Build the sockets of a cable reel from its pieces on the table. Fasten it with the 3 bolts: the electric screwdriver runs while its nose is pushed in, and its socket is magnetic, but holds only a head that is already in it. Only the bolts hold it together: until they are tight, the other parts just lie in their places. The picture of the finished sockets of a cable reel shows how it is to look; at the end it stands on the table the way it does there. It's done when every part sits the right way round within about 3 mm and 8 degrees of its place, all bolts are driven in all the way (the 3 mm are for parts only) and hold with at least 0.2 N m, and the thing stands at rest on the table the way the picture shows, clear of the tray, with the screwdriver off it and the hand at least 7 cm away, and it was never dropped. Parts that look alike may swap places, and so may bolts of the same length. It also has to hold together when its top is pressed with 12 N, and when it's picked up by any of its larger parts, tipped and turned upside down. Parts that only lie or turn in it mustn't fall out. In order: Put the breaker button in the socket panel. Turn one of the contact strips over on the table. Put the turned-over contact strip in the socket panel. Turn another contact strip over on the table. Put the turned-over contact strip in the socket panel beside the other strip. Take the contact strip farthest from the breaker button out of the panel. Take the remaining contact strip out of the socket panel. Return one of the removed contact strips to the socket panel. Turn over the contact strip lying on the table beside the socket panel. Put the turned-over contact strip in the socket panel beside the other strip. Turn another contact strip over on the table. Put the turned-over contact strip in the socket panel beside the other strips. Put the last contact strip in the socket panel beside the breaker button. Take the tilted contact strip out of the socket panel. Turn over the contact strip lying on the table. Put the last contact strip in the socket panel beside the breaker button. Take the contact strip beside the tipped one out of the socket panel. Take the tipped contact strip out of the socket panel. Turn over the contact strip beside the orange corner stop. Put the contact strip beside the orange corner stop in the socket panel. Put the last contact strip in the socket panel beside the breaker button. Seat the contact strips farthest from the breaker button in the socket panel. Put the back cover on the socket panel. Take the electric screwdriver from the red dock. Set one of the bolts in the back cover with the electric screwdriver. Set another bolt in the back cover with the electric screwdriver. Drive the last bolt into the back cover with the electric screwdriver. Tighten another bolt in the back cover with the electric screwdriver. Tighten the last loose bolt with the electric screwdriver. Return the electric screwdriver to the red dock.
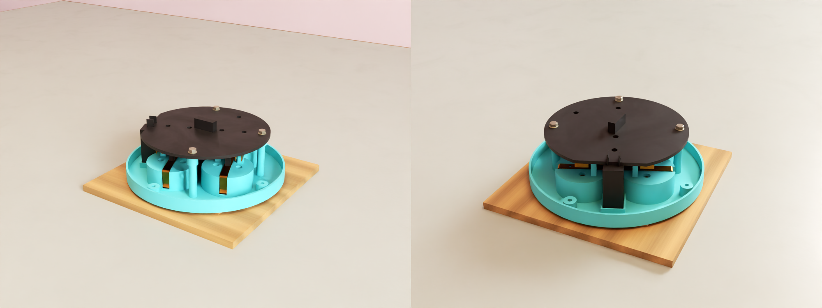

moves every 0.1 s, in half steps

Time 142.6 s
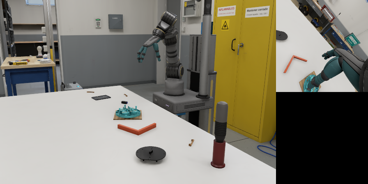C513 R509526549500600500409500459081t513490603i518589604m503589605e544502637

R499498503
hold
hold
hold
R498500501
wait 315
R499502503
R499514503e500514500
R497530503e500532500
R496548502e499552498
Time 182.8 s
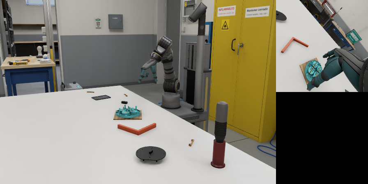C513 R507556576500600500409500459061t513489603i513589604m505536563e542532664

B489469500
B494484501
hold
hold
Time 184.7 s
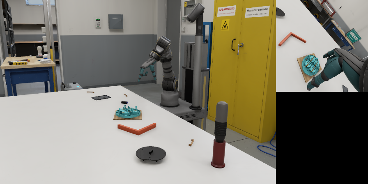C513 R507556584500600500409500459061t513489603i513589604m505536563e541532672

R488506513499496498500t500509501i500492501
R478512526498494496500t500511501i500489501
R464522545496488495500t500512500i500487500
R455530559495484493500t500511500i500488500
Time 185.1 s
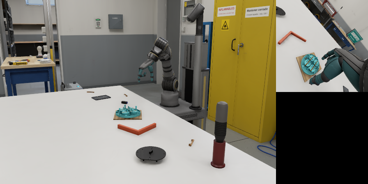C513 R504558588501600500410501456043t513501605i513576605m505536563e541529677

R446536574495480493500t500512500i500487500
R440540585494478491500t500513500i500487500
R436542593494478491500t500511500i500495500
R433542596494476490500i500495500
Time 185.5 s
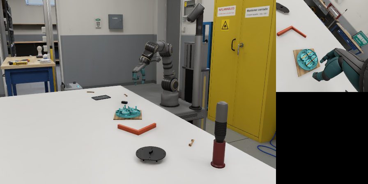C513 R495565600506600497416503445022t513515605i513562605m505536563e545524690

R429542596494476490500t500502499i500493499m500500499
R426542595494476490500t501515496i502480495m500500498
R426540595492476490500t502528490i504470488m500500497
R427538592494476490500t503526491i504477490m500500497
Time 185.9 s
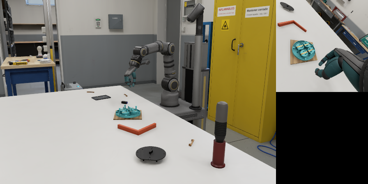C513 R484572616512599494425506434000t514531601i515542600m505536561e548523697

R431538591494476491500t499488503i497517505m500500502
R434540587494476491500m500500502
R437544588494476491500
R438548588494476491500m500500501
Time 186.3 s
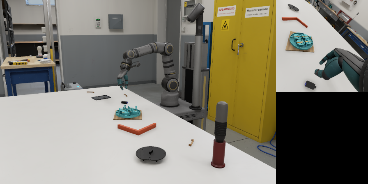C513 R473578630518598493435507424013t513521604i513557605m505536562e545523698

R440554585494476491500i500502500
R446558574494478491500
R460564555495482493500
R475564534496486495500
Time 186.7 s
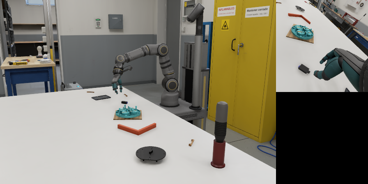C513 R464588643524597493446507416016t513519604i513559605m505536562e536525699

R487554516
R494540507
R499522503
hold
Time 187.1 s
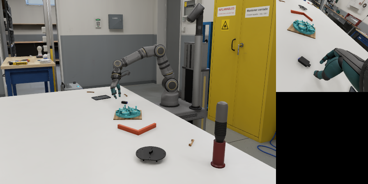C513 R462596645525596492449507415017t513519604i513559605m505536562e532526699

R500502500
hold
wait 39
R500500500496500495500
R504502498490500485500
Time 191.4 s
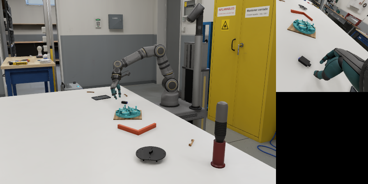C513 R463596645526596492449507415017t513519604i513559605m505536562e532526699

R507504497481500473500
R510508494473500461500
R513510495469500454500
R514512492465500452500
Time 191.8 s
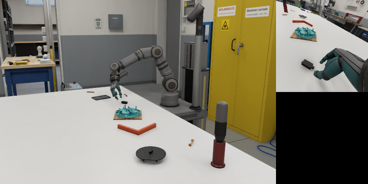C513 R465597643543588480450505414017t513519604i513559605m505536562e526529699

R514512492465500452500
R514512492465502452500
R514514492467502455500
R514520492470502458500
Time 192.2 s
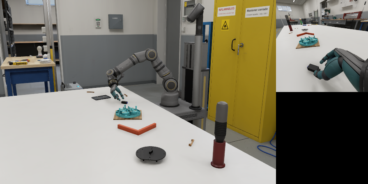C513 R468598642565567465450502413017t513519604i513559605m505536562e517534701

R512524493476500467500
R507526497
R504522500
R501514502498500496500
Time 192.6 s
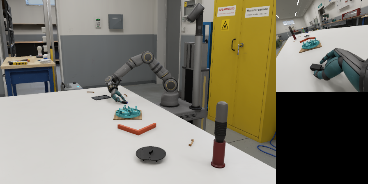C513 R470602640574553458450501413017t513519604i513559605m505536562e512538702

hold
hold
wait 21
Rt500504500i500496500
hold
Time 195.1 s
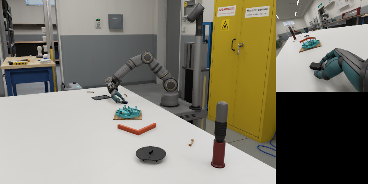C513 R470603641574553458450501413014t513521604i513558605m505536562e511539702

Rt500504500i500496500
Rt500503500i500495500
Rt500503500
Rt500503500i500495500
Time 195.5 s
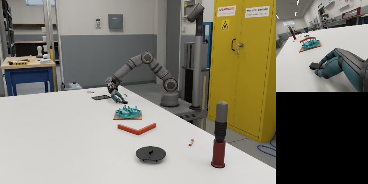C513 R470603641574553458450501413008t513524604i513553605m505536562e511539702

Rt500503500i501495500
Rt500501500i500497499
Rt501511496i502488495m500500498
Rt502521492i504479491m500500497
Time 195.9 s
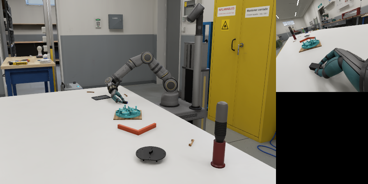C513 R470603641574553458450501413005t513525604i513550605m505536561e511539702

Rt503525490i505477489
Rm500500497
Rt503525490i505477489
Rm500500497
hold
Rm500500497
hold
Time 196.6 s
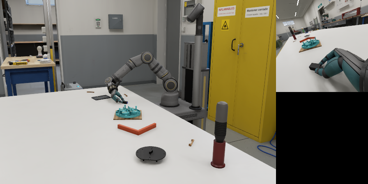C513 R470603641574553458450501413004t513526604i513550605m505537556e511539702

Rm500500498
Rm500500498
hold
Rm500501498
hold
R500488500t503525489
R500474500
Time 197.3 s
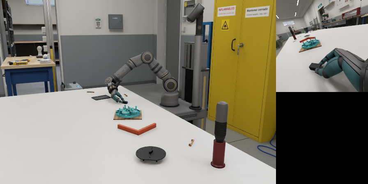C513 R470603641574553458450501413005t513527604i513550605m505538553e511539702

R500450500
R498430501
R498418501
R500420500
